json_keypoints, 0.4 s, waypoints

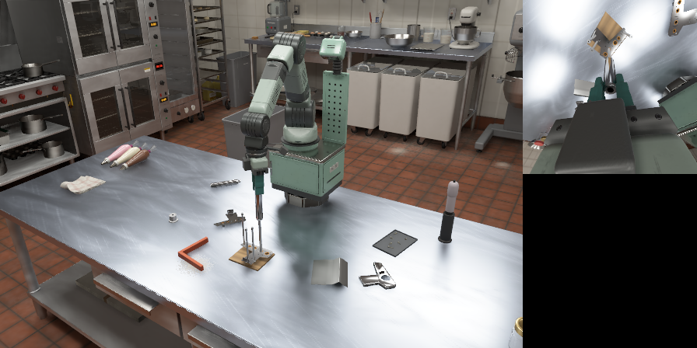R 463 90 270, 0 -1 -100, -63 -77 1, 24. Camera 1507 891 947, -72 -54 -43, -59 81 -4
{"arm": {"points": [463.4, 90.8, 390.0, 477.1, 107.1, 269.8, 449.2, 73.2, 270.1]}}

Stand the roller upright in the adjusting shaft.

{"arm": {"points": [462.1, 90.3, 308.6, 468.4, 97.6, 188.6, 455.6, 82.0, 188.6]}}
